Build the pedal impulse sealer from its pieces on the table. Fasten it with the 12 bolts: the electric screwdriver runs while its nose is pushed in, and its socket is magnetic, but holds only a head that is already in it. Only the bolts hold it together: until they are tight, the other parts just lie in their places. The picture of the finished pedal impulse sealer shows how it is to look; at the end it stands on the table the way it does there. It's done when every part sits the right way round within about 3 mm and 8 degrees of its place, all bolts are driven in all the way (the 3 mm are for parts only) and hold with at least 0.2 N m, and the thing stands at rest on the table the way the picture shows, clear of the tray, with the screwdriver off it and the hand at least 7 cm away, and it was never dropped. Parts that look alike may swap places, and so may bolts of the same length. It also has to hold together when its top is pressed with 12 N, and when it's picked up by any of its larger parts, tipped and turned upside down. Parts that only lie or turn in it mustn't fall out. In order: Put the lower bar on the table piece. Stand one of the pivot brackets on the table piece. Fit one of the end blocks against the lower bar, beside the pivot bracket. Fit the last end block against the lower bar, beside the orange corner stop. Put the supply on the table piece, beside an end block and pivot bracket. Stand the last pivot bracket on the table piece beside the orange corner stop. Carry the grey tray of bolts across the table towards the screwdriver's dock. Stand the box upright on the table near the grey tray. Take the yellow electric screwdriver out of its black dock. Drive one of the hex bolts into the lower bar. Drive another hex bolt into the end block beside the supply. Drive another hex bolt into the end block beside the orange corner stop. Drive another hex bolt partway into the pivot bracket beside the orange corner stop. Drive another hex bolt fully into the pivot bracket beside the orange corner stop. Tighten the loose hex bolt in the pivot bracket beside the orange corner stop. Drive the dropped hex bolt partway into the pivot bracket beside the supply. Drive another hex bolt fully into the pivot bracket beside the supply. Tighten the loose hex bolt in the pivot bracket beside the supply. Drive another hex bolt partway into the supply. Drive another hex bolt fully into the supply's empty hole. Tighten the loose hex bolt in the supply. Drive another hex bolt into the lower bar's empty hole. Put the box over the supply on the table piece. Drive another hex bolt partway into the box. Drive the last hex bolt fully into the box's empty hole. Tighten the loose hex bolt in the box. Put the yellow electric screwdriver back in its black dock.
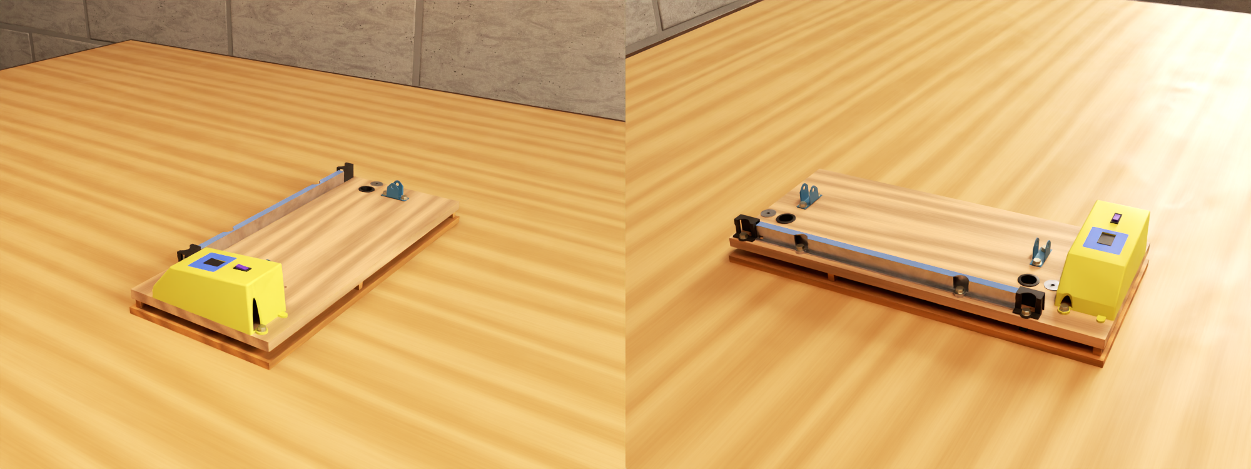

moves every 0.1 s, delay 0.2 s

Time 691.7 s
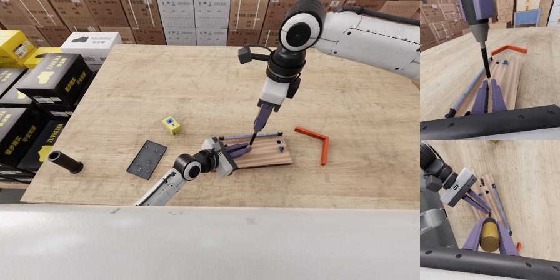C559 R540599325500600500541500591034e606536290 L537637324578543545550500413009e435609237

R516498509500502500500 L464488496492507516500
R527501515500503500500 L456490499490509519500
R537502520500504500500 L450494500490510521500
R542503523500504499500 L447498501491510521500
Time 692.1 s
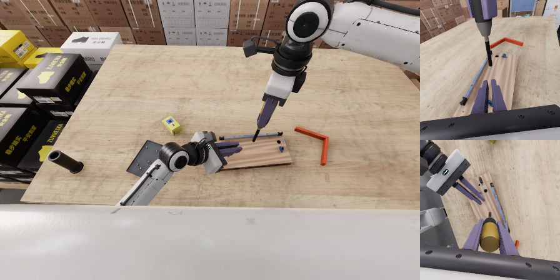C559 R543597327500600500542500591034e607535289 L525632322573558536544500410009e430608240

R543503524500504499500e511498491 L446501501492509520500
R540503523500504499500 L445502501493508519500
R536505521501504500500 L444502502493508519500
R526509515501503500500 L444502503494508520500e480476525
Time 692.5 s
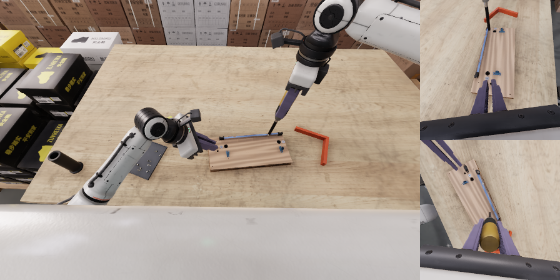C559 R561598337501600499547501588034e613535284 L502630322555582518531499405009e420602256

R516511509 L444502503495509520500e477474524
R507509505500501499500 L443503502495509520500
R502506502 L443505502496508521500
R499503500 L445509503497509523500
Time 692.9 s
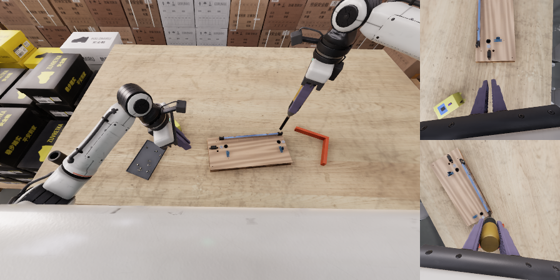C559 R573602344500600499551501586034e615537282 L477631323530595505519499402009e411593266

L448513503497509524500
L457518502498508521500
L467520502499507517500
L481516502500504510500e498496503
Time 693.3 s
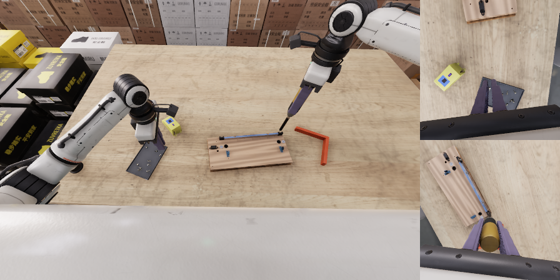C559 R573604345501600499552500585034e615537282 L454635325497600498506498400009e406586272

L492510501500502505500
L498505500
hold
hold
